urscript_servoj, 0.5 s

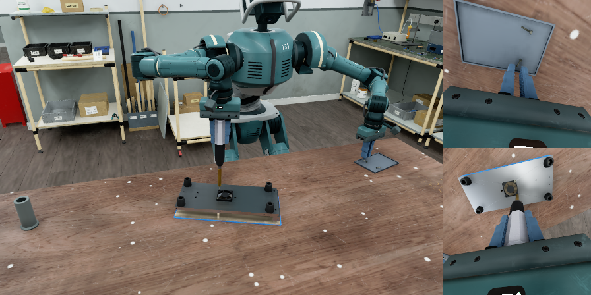R joints 101 58 -91 98 -83 97 61, 468 -304 233, 0 0 -100, -35 -94 0, 29. L joints 30 67 -43 116 -114 89 53, 372 329 34, 1 0 -100, 22 -98 0, 11. Torso joints 351. Base. Camera 1293 -551 656, -85 26 -47, 29 96 1
servoj([1.7623, 1.0099, -1.5914, 1.7068, -1.4523, 1.6966, 1.0587]) # right
rq_move(187) # right
servoj([0.5159, 1.1640, -0.7571, 2.0224, -1.9825, 1.5457, 0.9244]) # left
rq_move(230) # left
set_torso([0.351])
set_base([0.000, 0.000, 0.0000])

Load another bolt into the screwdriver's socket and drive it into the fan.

servoj([1.7487, 1.0118, -1.5952, 1.7103, -1.4615, 1.6827, 1.0585]) # right
rq_move(255) # right
servoj([0.5166, 1.1629, -0.7575, 2.0217, -1.9830, 1.5466, 0.9243]) # left
rq_move(207) # left
